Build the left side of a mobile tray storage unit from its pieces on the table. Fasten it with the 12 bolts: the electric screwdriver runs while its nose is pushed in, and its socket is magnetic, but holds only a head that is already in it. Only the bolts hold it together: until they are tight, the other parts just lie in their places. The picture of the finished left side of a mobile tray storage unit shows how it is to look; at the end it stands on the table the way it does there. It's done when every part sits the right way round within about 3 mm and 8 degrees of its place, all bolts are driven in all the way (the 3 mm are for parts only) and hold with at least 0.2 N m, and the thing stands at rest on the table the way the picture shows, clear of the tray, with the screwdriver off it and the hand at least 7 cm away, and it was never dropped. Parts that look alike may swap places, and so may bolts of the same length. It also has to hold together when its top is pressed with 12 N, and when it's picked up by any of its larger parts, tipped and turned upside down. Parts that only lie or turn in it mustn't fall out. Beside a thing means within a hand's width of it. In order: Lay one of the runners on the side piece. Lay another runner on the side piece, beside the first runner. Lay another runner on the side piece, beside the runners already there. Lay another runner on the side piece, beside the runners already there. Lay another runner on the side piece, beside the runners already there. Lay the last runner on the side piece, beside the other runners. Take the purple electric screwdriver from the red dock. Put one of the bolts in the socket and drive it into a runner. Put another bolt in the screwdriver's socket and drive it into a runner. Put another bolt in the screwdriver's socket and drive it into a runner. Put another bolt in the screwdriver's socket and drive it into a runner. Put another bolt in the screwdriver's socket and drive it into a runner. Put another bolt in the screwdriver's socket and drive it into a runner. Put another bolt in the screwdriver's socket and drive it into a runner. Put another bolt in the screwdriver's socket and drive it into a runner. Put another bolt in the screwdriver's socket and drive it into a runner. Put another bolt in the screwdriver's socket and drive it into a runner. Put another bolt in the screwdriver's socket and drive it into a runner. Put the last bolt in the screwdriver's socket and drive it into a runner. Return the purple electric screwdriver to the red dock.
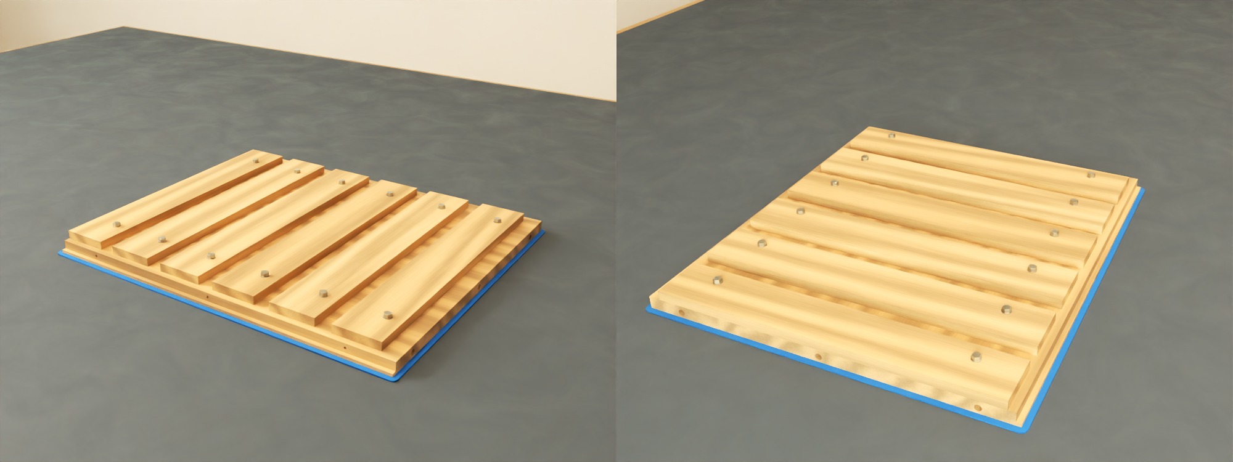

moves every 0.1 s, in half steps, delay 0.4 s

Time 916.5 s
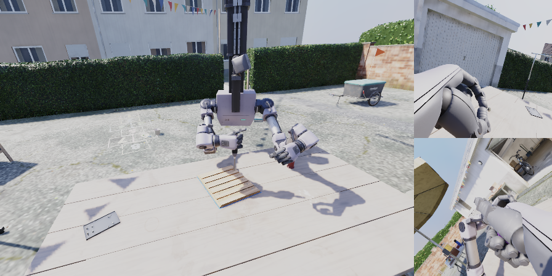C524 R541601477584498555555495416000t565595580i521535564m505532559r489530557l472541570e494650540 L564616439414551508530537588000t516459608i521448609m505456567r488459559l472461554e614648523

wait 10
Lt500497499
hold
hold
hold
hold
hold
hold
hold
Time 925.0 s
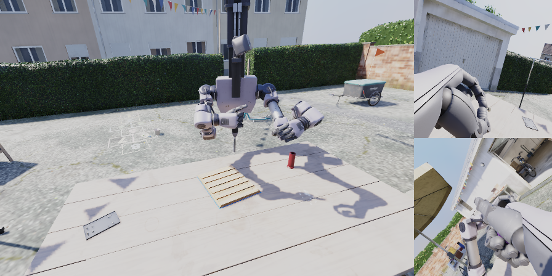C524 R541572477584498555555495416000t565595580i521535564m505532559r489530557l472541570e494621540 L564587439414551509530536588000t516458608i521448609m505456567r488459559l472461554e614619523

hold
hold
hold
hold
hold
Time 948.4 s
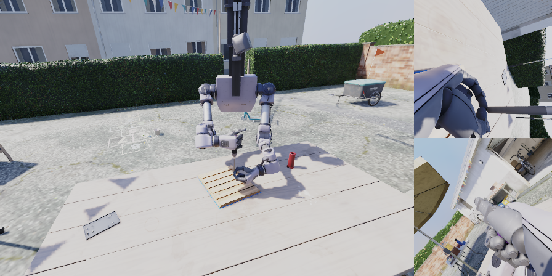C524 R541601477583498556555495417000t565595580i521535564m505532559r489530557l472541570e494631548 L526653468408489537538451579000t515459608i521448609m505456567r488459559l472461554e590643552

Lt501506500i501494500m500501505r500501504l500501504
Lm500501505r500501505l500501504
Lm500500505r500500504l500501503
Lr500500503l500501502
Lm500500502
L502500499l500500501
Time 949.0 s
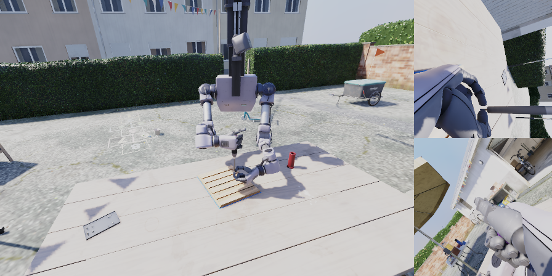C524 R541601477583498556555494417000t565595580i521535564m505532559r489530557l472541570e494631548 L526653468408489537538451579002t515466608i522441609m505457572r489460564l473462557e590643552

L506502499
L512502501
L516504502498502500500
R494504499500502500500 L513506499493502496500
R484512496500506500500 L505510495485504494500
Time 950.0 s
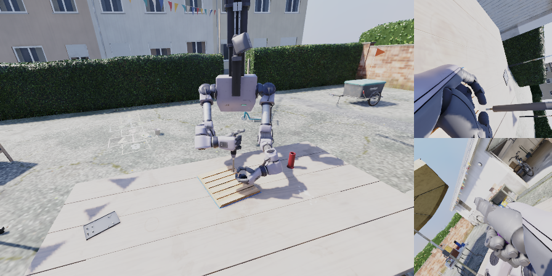C524 R537604476585498552552495415000t565595580i521535564m505532559r489530557l472541570e491632550 L529656467409497540538458582003t515466608i522441609m505457574r489460566l473462559e592643550

R434558490500520500500 L452524470449510479500
R459548492500512500500 L457522473453508480500
R479540495500508500500 L463518476457508481500
R490528498 L469516482466506486500
R498518500 L479510487476504490500
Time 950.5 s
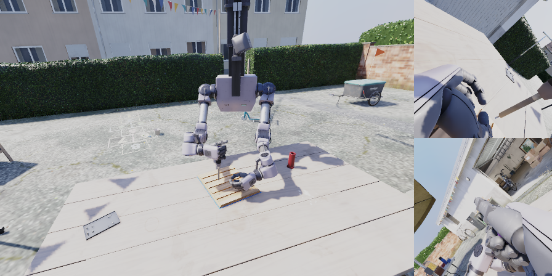C524 R518618473594497535535495406000t565595580i521535564m505532559r489530557l472541570e476637559 L519663460414528543541488590003t515466608i522441609m505457574r489460566l473462559e584635541

R500510500 L489506493485502492500
L495502495
L498502500
hold
R500500498500500502500
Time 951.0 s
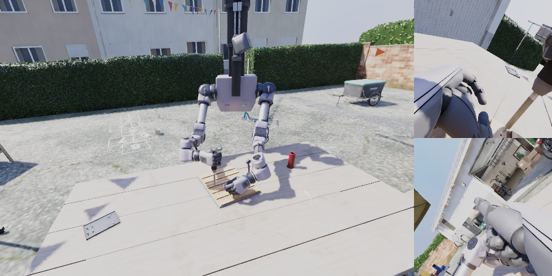C524 R515625473595497532532495405000t565595580i521535564m505532559r489530557l472541570e475638561 L512667456421548537546507589003t515466608i522441609m505457574r489460566l473462559e578630537

hold
hold
R500498500
hold
hold
hold
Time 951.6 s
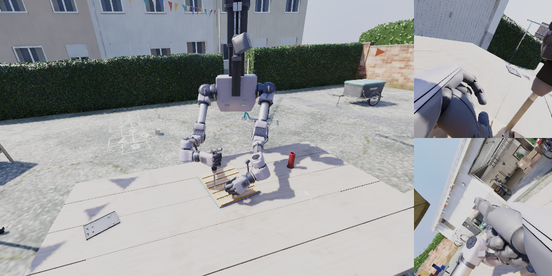C524 R515625473595497532532495405000t565595580i521535564m505532559r489530557l472541570e475638561 L512668456421549537546507589003t515466608i522441609m505457574r489460566l473462559e578630537

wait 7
R500506500
R500510502
R500510502
hold
R499504498
hold
R500504500
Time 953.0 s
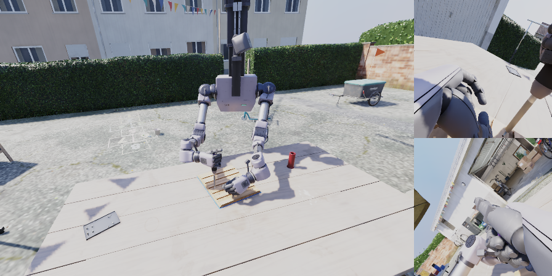C524 R515627473595497532532495405000t565595580i521535564m505532559r489530557l472541570e475639561 L512668456421549537546507589003t515466608i522441609m505457574r489460566l473462559e578630537

hold
R500502500
hold
hold
hold
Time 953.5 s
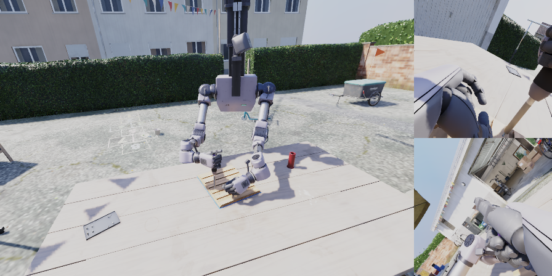C524 R515628473595497532532495405000t565595580i521535564m505532559r489530557l472541570e475639561 L512668456421549537546507589003t515466608i522441609m505457574r489460566l473462559e578630537

hold
R500500500
R500506500
R500510500
R500510500
R500510500
R500512500
R500512500
hold
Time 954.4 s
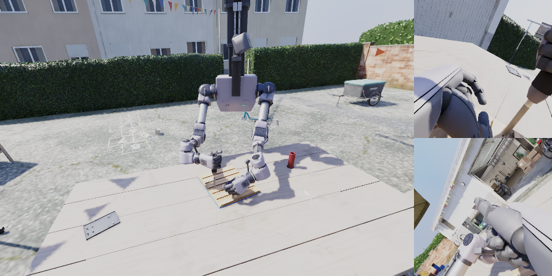C524 R515629473595497532532495405000t565595580i521535564m505532559r489530557l472541570e475639561 L512668456421549537546507589003t515466608i522441609m505457574r489460566l473462559e578630537

hold
R498508501
hold
R498510501
hold
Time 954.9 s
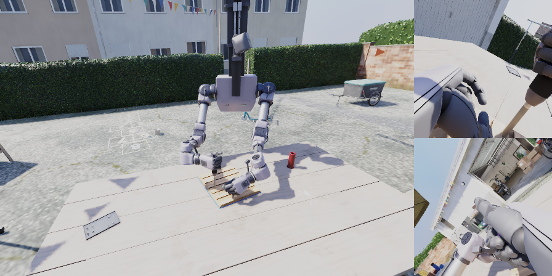C524 R515630473595498532532495405000t565595580i521535564m505532559r489530557l472541570e475639561 L512668456421549537546507589003t515466608i522441609m505457574r489460566l473462559e578630537

hold
hold
hold
hold
R498510500
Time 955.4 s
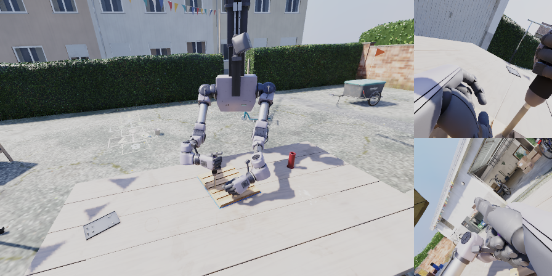C524 R515631473595498532532495405000t565595580i521535564m505532559r489530557l472541570e475639561 L512668456421549537546507589003t515466608i522441609m505457574r489460566l473462559e578630537

hold
R498508501
hold
R498510501
hold
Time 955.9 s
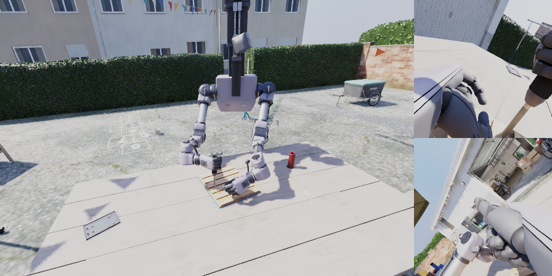C524 R515631473595498532532495405000t565595580i521535564m505532559r489530557l472541570e475639561 L512668456421549537546507589003t515466608i522441609m505457574r489460566l473462559e578630537

hold
hold
hold
hold
R498510501
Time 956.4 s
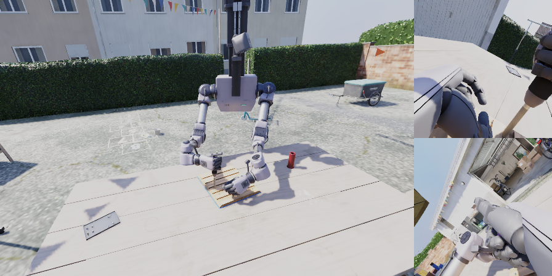C524 R515631473595498532532495405000t565595580i521535564m505532559r489530557l472541570e475639561 L512668456421549537546507589003t515466608i522441609m505457574r489460566l473462559e578630537

hold
hold
hold
hold
hold
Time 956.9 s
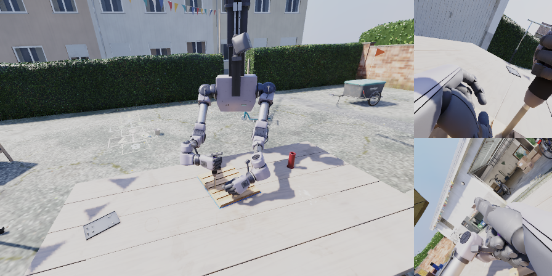C524 R515631473595498532532495405000t565595580i521535564m505532559r489530557l472541570e475639561 L512668456421549537546507589003t515466608i522441609m505457574r489460566l473462559e578630537

hold
R498510501
hold
hold
hold
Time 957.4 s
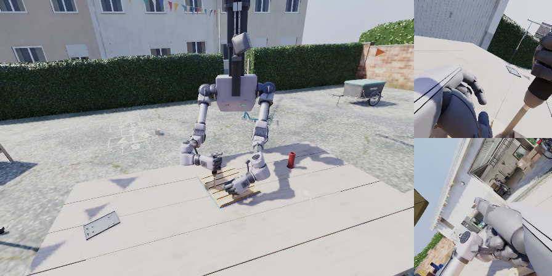C524 R515631473595498532532495405000t565595580i521535564m505532559r489530557l472541570e475639561 L512668456421549537546507589003t515466608i522441609m505457574r489460566l473462559e578630537

hold
hold
R498510501
hold
hold
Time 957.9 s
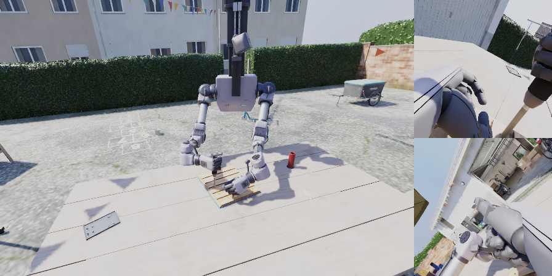C524 R515632473595498532532495405000t565595580i521535564m505532559r489530557l472541570e475639561 L512668456421549537546507589003t515466608i522441609m505457574r489460566l473462559e578630537

hold
hold
hold
hold
R498510501
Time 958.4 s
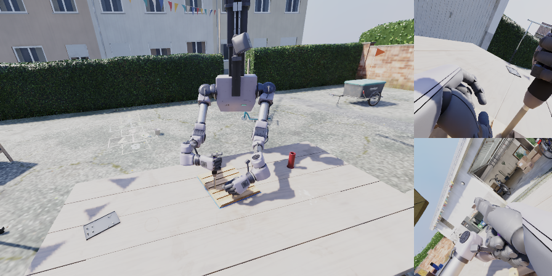C524 R515632473595498532532495405000t565595580i521535564m505532559r489530557l472541570e475639561 L512668456421549537546507589003t515466608i522441609m505457574r489460566l473462559e578630537

hold
hold
hold
hold
hold
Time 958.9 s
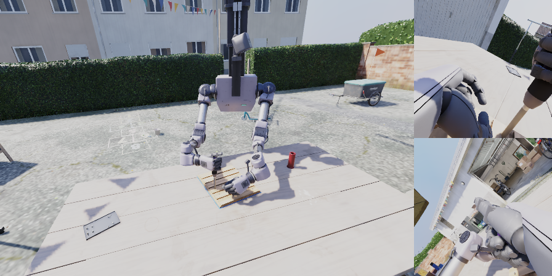C524 R515632473595498532532495405000t565595580i521535564m505532559r489530557l472541570e475639561 L512668456421549537546507589003t515466608i522441609m505457574r489460566l473462559e578630537

hold
hold
R498510501
hold
Rr500501497l500500498
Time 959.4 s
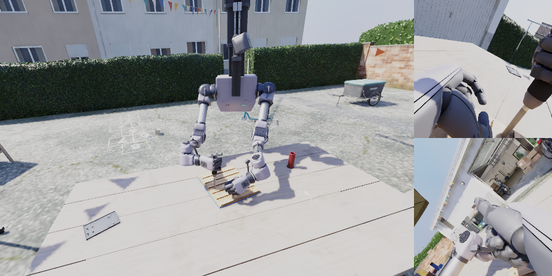C524 R515632473595498532532495405000t565595580i521535564m505532559r489530557l472541570e475639561 L512668456421549537546507589003t515466608i522441609m505457574r489460566l473462559e578630537

hold
hold
hold
hold
hold
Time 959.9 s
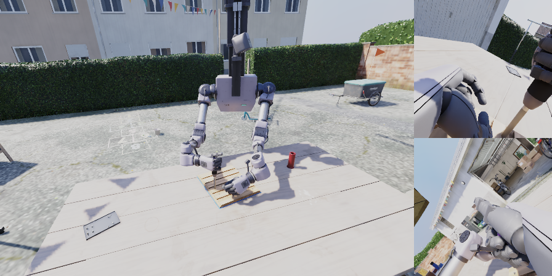C524 R515632473595498532532495405000t565595580i521535564m505532559r489530557l473541570e475639561 L512668456421549537546507589003t515466608i522441609m505457574r489460566l473462559e578630537

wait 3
R498506501
R498502500
R498498500
R498494501
R496490501
R496484499
R499472498
R500470498
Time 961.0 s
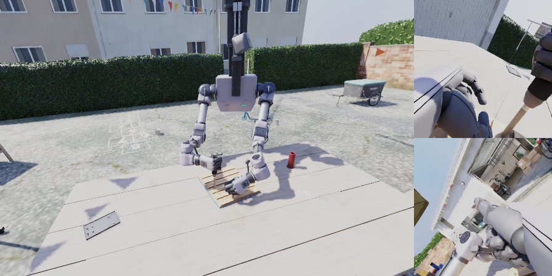C524 R515631473595498532532495405000t565595580i521535564m505532559r489530557l473540570e475639561 L512668456421549537546507589003t515466608i522441609m505457574r489460566l473462559e578630537

R502474500
R500478502
R500486502
hold
hold
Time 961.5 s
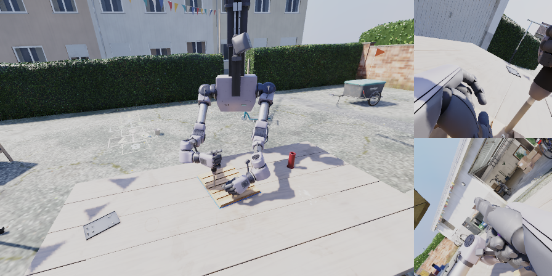C524 R515626473595497532532495405000t565595580i521535564m505532559r489530556l473540569e475638561 L512668456421549537546507589003t515466608i522441609m505457574r489460566l473462559e578630537

hold
hold
hold
hold
hold
hold
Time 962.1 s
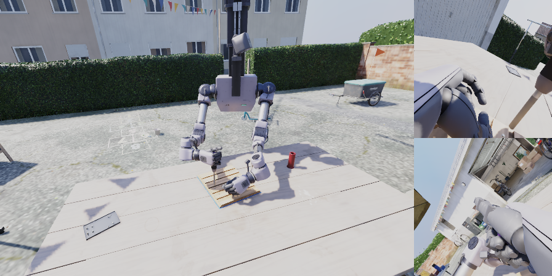C524 R515624473595497532532495405000t565595580i521535564m505532559r489530556l473540569e474638561 L512668456421549537546507589003t515466608i522441609m505457574r489460566l473462559e578630537

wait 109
L502500500t500499500i500501500
R496494499 L512500501502498499500t500498499i500502499
R494490501 L526500502505496495500t501495498i500504498m500500497r500500498l500500498
R492488500 L548498506508494492500t501494497i500506497r500500497
R491488502500502502500 L568498508514490487500t501495498m500500497r500500497l500500497
R487482501 L590496512516488483500t499503502i500497502m500500502r500500502l500500502
R481478502500504500500 L601494514519486482500
R479474501 L606494513519484480500
R479474503500504500500 L606492512519482480500
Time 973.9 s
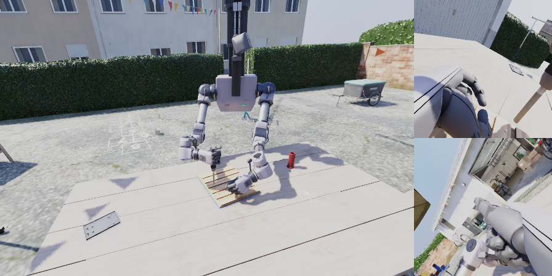C524 R514622473595497532532495405000t565595580i521535564m505532559r489530556l473540569e473638561 L519668457422551536543501590000t516461606i522446607m505457572r489460563l473462558e581635541

R475466502 L606492512519482480500
R472462504500504502500 L606494512519482480500
R468458503498504501500 L608494512519482480500
R468460503498504500500 L606494513519482480500
R469460501500504500500 L608496514517480480500
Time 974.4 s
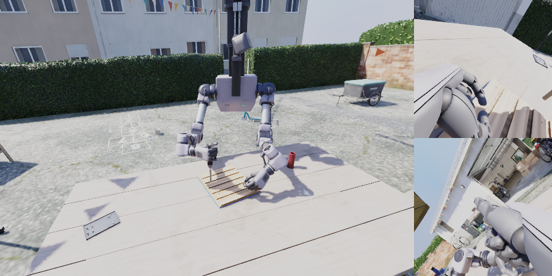C524 R508615474596497528528495404000t565595580i521535564m505532559r489530556l473540569e468638562 L548666460426559533525478594001t515465608i522442609m505457574r489460566l473462560e594642548

R469458501500506500500 L608496514518478478500
R469456501 L608494514517478480500
R469458501500504500500 L608490514515478479500
R469458501500504500500 L610490514516476477500
R469460501500506500500 L606490513514476477500
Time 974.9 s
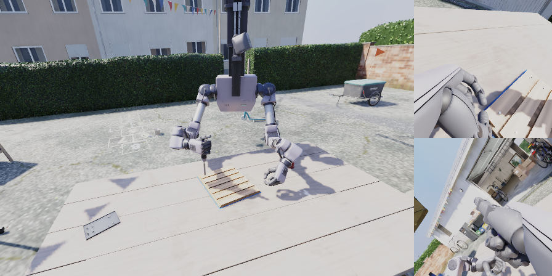C524 R501606474597497525525495403000t565595580i521535564m505532559r489530556l473540569e460635563 L574665463432566531505462592001t515465608i522442609m505457574r489460566l473462560e610644551

R469460501 L606492513513476479500
R471462501498504501500 L603494515512476478500
R475466502498504501500 L605496515512474478500
R479472503500504500500 L605496515510474478500
R479474503 L606496513510474476500
